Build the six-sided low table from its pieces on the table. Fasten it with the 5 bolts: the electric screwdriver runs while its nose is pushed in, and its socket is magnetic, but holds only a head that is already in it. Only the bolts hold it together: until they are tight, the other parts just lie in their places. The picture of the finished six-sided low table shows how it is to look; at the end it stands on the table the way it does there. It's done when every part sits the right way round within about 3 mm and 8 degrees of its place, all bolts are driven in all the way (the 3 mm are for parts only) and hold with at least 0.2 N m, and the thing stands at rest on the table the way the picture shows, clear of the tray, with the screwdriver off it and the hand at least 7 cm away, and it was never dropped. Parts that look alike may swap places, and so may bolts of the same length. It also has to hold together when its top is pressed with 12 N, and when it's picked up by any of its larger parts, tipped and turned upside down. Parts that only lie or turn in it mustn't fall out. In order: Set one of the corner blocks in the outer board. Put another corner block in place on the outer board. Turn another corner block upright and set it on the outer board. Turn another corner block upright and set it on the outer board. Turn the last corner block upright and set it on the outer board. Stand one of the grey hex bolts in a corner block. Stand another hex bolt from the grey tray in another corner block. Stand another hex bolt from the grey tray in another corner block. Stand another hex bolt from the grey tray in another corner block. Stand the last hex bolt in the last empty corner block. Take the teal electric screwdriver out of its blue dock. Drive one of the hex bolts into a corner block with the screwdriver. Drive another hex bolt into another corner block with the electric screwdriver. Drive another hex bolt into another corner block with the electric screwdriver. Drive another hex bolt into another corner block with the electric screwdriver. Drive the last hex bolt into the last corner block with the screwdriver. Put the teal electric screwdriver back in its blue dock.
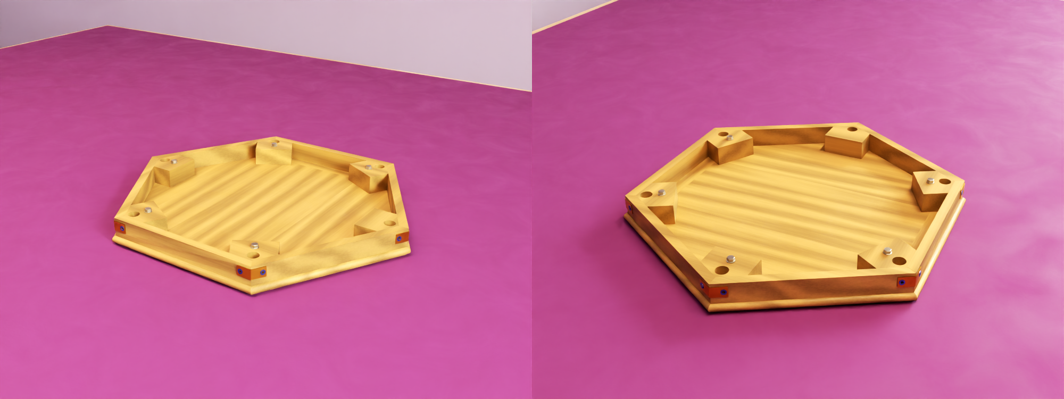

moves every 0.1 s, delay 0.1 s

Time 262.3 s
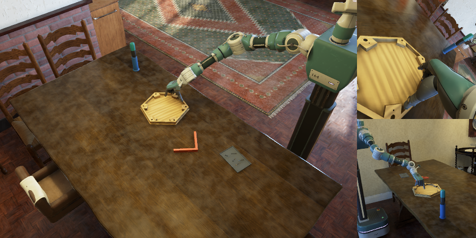C546 R485796576503600500411502545071t515488623i515604624m506544574r490540566l478539559e578712593

R513502424498481500500e491503486
R519500418497479500500e490502485
R526498413497478501500e489501484
R533497411497476501500e488499483
R540494412497475501500e487497483
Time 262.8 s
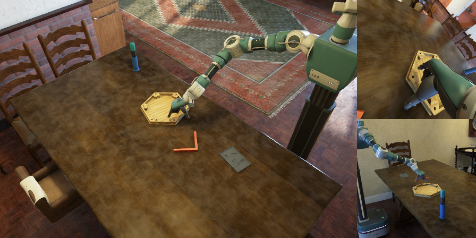C546 R493797533502600497400502509071t515488623i515604624m506544574r490540566l478539559e573712586

R547492417496475500500e487495483
R553491424496476500500e488494483
R556489433497476500500e488492484
R557489443498477500500e488491485
R556490454498479500500e489490487
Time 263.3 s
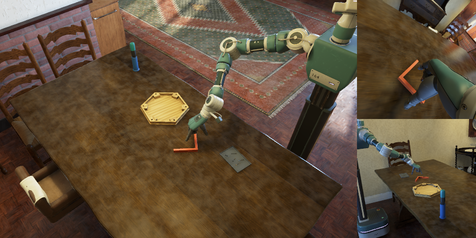C546 R522792489503600493408500461071t515488623i515604624m506544574r490540566l478539559e565709576

R554490463498481499500e491489488
R550491472498483499500e492490490
R543492480499485499500e493490492
R535494486500488499500e495492493
R526494491500492499500
